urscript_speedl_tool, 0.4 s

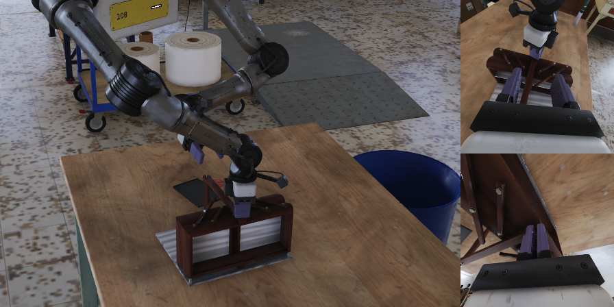R 53 991 1572, 0 100 0, 13 0 -99, 5. L -33 898 1711, 49 36 -79, -85 0 -53, 54. Base. Camera 1174, 1 46 89, 100 -2 0

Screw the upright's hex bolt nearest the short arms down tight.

speedl(in_tool([-0.001, 0.000, 0.001, 0.00, 0.00, 0.12]), a=5) # right
rq_move(255) # right
speedl(in_tool([0.000, 0.000, 0.000, 0.00, 0.00, 0.00]), a=5) # left
rq_move(108) # left
set_base([0.000, 0.000, 0.000])
